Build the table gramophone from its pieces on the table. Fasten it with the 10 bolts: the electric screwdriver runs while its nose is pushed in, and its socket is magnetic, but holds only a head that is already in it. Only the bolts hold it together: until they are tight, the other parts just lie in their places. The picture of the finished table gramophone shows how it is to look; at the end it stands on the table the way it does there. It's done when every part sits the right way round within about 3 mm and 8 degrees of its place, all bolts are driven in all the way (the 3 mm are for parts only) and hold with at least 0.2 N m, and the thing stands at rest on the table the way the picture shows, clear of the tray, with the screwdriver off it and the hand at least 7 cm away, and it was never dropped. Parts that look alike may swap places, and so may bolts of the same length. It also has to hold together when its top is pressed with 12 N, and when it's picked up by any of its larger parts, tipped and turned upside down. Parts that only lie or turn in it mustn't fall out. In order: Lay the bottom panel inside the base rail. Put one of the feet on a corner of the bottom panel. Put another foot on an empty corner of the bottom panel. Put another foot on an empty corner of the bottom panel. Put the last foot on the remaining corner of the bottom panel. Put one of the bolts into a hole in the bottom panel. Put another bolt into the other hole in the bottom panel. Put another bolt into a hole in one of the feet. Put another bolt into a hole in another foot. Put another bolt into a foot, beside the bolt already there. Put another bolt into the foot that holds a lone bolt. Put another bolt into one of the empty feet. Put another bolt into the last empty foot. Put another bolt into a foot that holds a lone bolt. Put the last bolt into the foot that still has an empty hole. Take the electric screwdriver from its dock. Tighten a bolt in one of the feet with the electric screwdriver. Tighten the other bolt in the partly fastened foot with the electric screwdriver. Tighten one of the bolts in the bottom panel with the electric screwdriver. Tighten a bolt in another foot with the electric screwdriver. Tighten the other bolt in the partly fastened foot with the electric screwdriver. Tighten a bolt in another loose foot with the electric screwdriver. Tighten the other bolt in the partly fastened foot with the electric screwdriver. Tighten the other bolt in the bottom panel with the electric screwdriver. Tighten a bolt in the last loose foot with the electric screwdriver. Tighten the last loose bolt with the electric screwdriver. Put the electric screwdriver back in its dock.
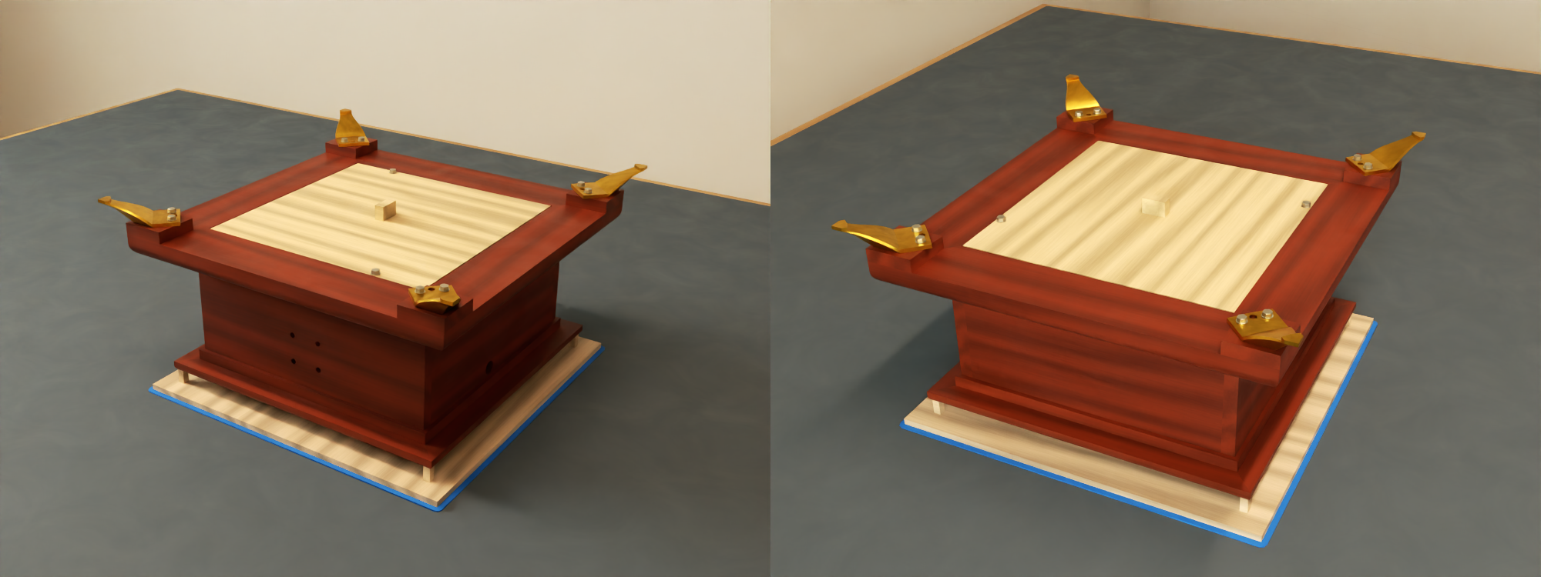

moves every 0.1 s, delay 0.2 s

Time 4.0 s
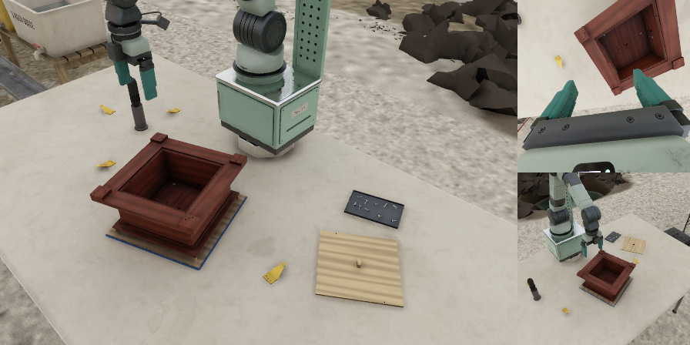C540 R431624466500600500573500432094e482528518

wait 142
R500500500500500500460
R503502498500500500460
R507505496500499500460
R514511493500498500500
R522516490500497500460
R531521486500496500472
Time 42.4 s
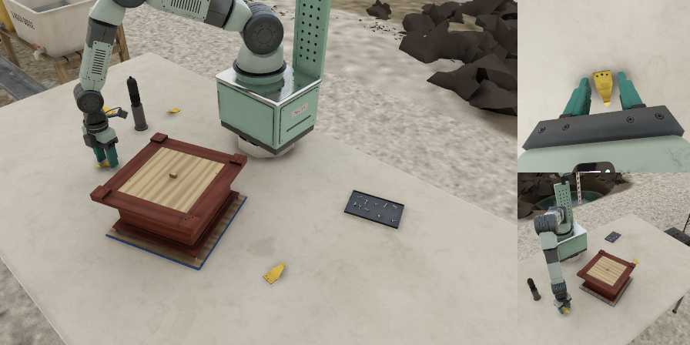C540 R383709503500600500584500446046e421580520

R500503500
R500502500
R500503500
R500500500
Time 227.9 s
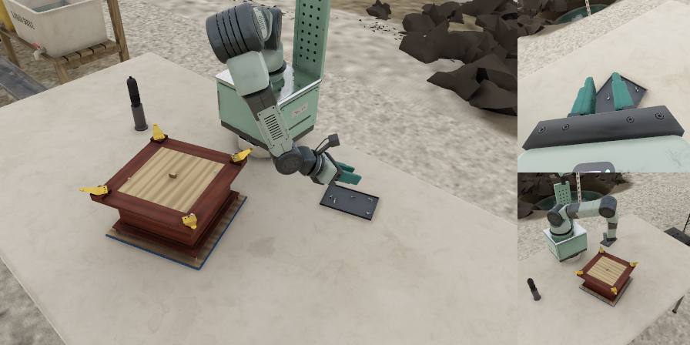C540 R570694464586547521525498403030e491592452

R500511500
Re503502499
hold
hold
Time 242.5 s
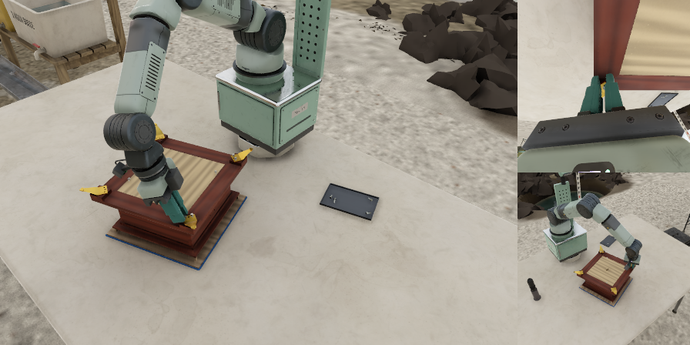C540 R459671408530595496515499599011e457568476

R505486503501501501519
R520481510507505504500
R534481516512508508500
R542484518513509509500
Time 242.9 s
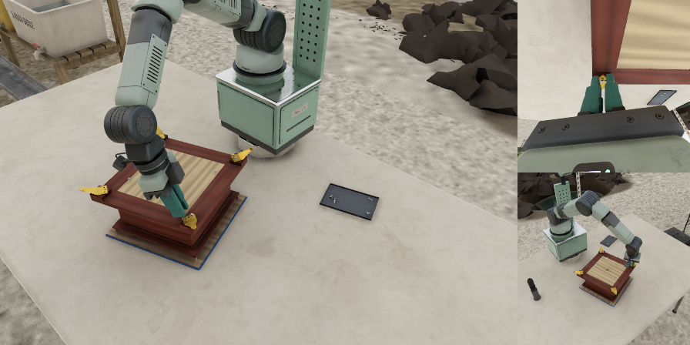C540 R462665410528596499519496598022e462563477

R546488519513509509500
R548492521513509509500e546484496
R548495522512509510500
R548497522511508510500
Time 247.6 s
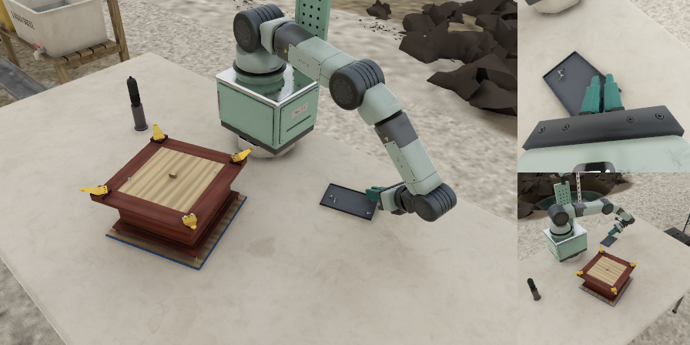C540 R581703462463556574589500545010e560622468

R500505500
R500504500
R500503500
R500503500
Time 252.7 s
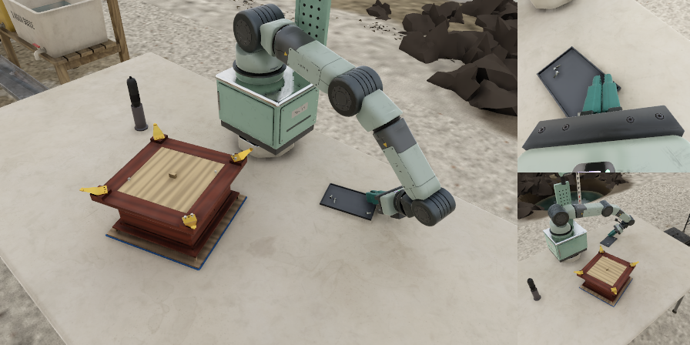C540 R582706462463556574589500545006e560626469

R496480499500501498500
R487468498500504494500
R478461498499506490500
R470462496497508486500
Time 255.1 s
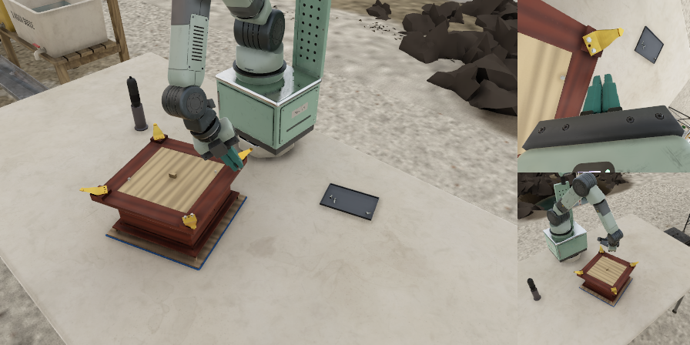C540 R483666447545589511587454516006e471548486

R449498491488509505500
R448498491489509506500
R447499492489509507500
R446500493490509508500
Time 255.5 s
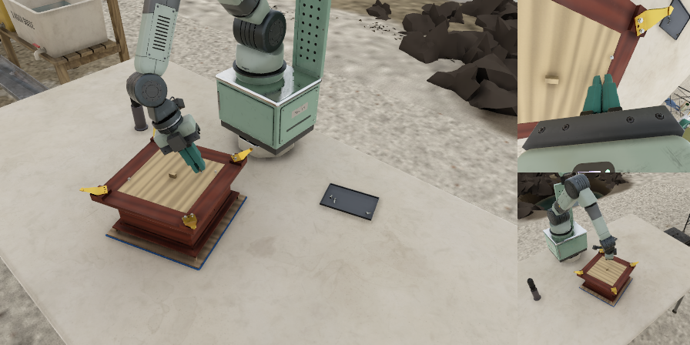C540 R461665443540591489591461512006e462547493

R445500493491509510500
R444501493491510511500
R444501494492510512500
R444502494494511514500
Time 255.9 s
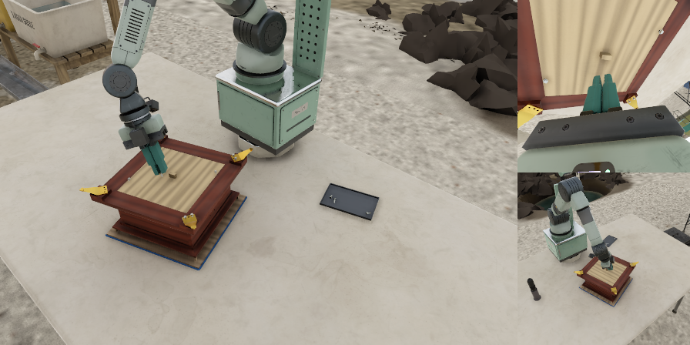C540 R437665440525592471597475504006e455549498

R449502494495511514500
R458504495497510513500
R472506497498508510500
R487506498
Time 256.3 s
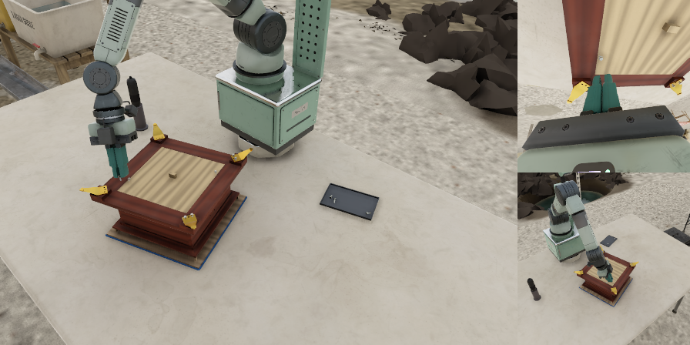C540 R414666437502592461599493490006e450552500

R497504499
hold
hold
R500500500
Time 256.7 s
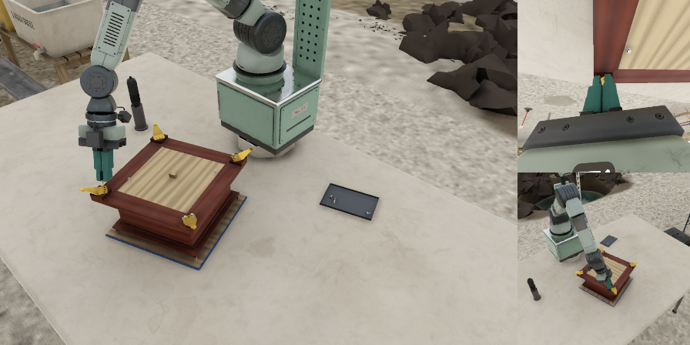C540 R409668437494591460599500485006e449553499

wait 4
R500502500
R500504499
R500505498
R500504499
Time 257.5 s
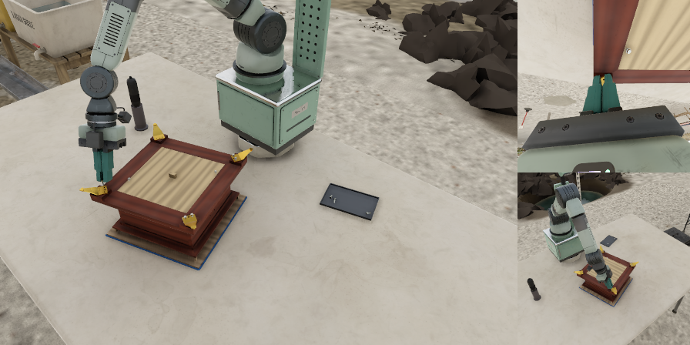C540 R409669437494591460599500485006e449554499

hold
R499502500
R499503499
R500504499
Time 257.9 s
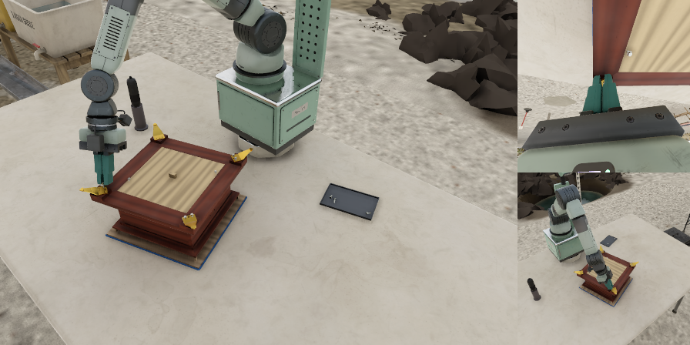C540 R409670436494591460599500485006e448554498

R500503499
hold
hold
hold
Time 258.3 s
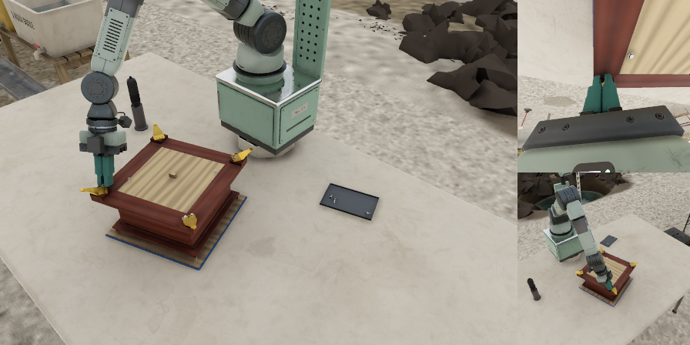C540 R409672436494592460599500485006e447555498

hold
hold
hold
hold
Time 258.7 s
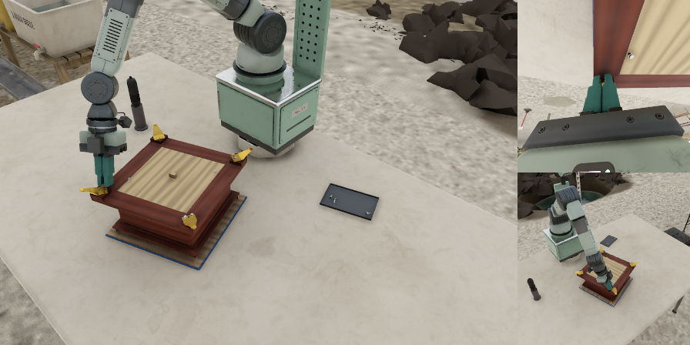C540 R409672436494592460599500485006e447555498

hold
hold
hold
hold
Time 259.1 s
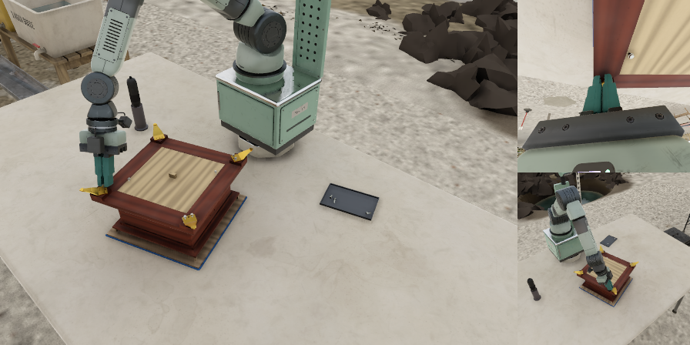C540 R409672436494592460599500485006e447555498

hold
hold
hold
hold
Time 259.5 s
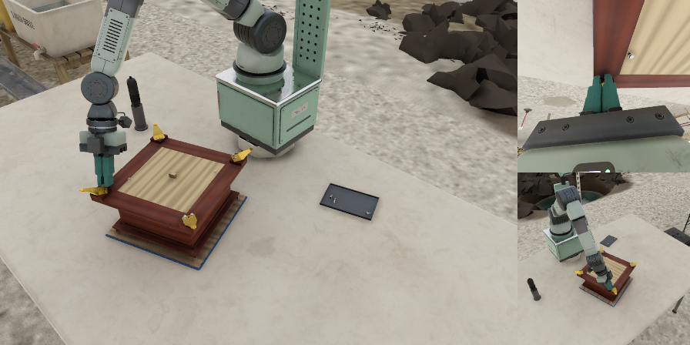C540 R409672436494592460599500485006e447555498

hold
hold
hold
hold
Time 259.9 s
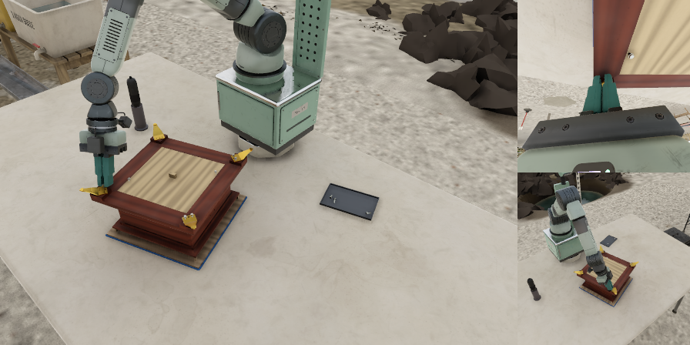C540 R409672436494592460599500485006e447555498

hold
hold
hold
hold
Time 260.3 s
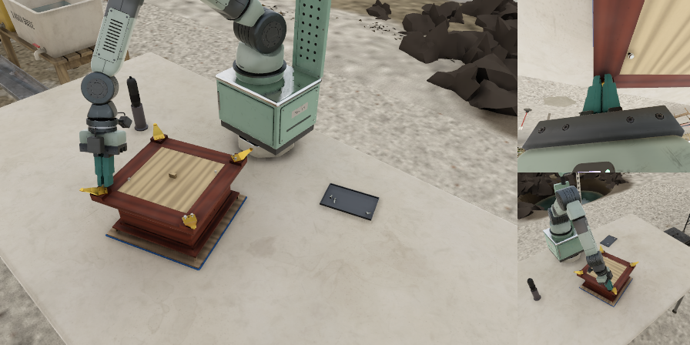C540 R409672436494592460599500485006e447555498

hold
hold
hold
hold
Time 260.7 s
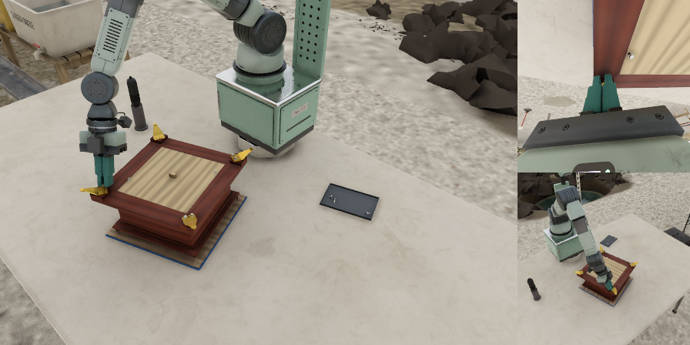C540 R409672436494592460599500485006e447555498

hold
hold
hold
hold
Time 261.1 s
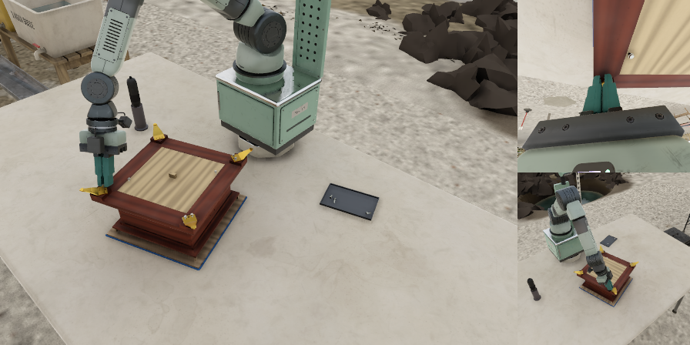C540 R409672436494592460599500485006e447555498

hold
hold
hold
hold
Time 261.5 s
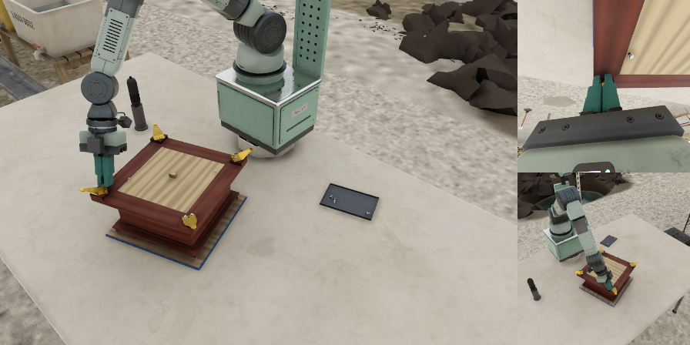C540 R409672436494592460599500485006e447555498

hold
hold
hold
hold
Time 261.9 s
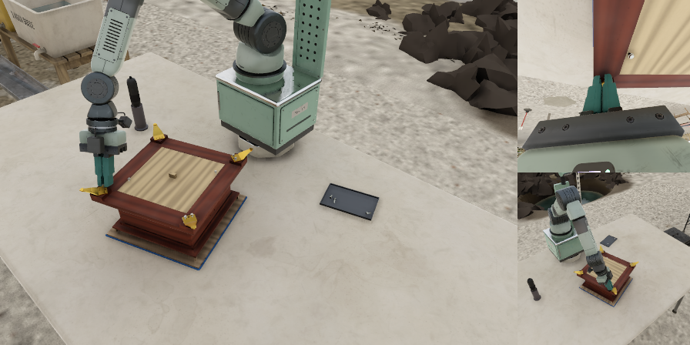C540 R409672436494592460599500485006e447555498

hold
hold
hold
hold
hold
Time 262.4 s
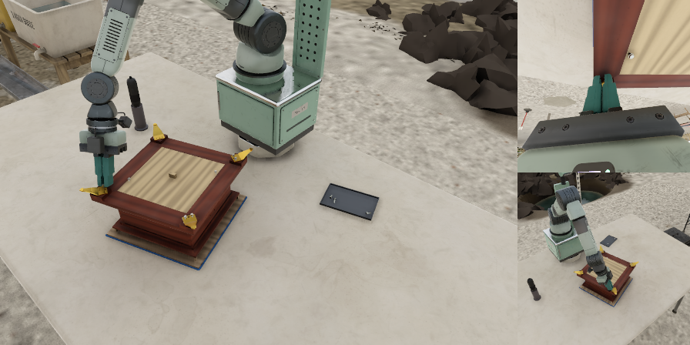C540 R409672436494592460599500485006e447555498

hold
hold
hold
hold
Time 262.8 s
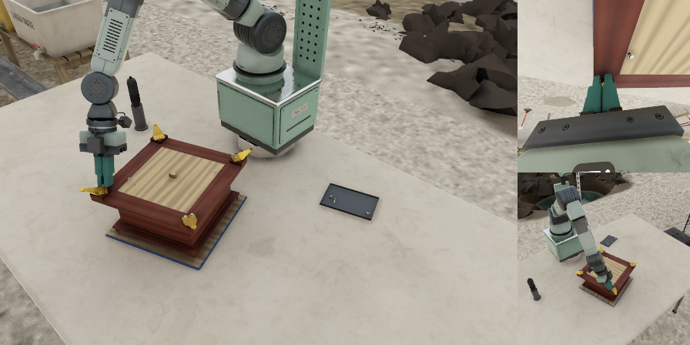C540 R409672436494592460599500485006e447555498

hold
hold
hold
hold
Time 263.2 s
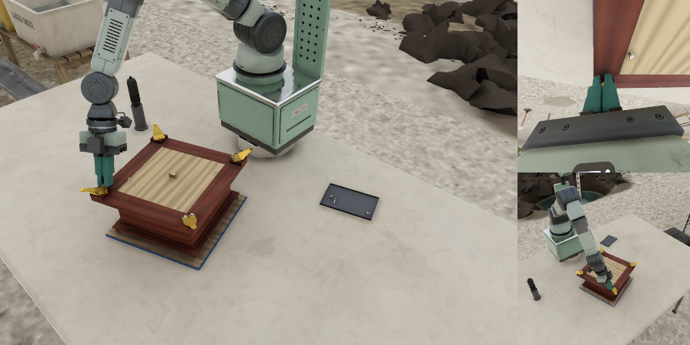C540 R409672436494592460599500485006e447555498

hold
hold
hold
hold
